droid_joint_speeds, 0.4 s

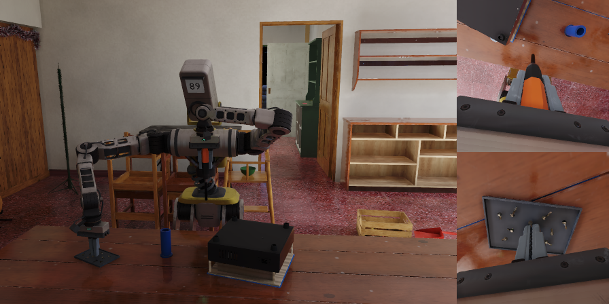R joints 82 65 -109 92 -95 64 37, 428 -373 21, 0 1 -100, -13 -99 -1, 2. L joints 117 24 -82 117 -60 95 97, 288 39 336, 0 0 -100, 1 -100 0, 27. Torso joints 389. Base. Camera 1741 262 702, -97 -9 -21, -9 100 -1

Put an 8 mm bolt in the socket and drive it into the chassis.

[0.06, 0.28, 0.20, 0.46, 0.32, -0.08, -0.50, 1.00, -0.08, 0.00, -0.08, 0.06, -0.12, -0.08, 0.02, 0.93, 0.000, 0.000, 0.000, 0.000]
